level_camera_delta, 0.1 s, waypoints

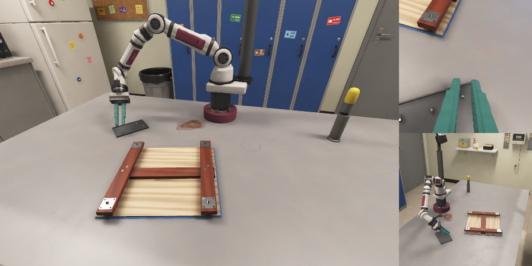R -355 378 713, 9 71 -70, -98 -6 -18, 15. Camera 434, -1 52 85, 100 2 0

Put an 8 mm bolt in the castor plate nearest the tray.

R502494501497464517500
